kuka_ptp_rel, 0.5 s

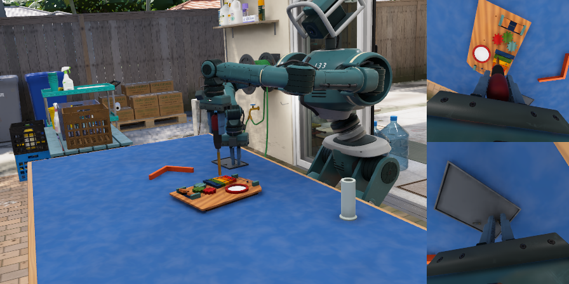R joints 80 55 -105 123 -108 74 -162, 350 -209 17, 0 0 -100, -80 60 0, 13. L joints 96 12 -86 70 -86 97 79, 526 28 218, 0 0 -100, 34 -94 0, 34. Torso joints 338. Base. Camera 1083 1354 520, -37 -90 -23, -92 39 -7

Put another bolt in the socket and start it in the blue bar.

R: PTP_REL {A1 -0.31, A2 -0.12, A3 -0.05, A4 -0.25, A5 -0.27, A6 -0.20, A7 -0.03}
L: GRIP(0.3)
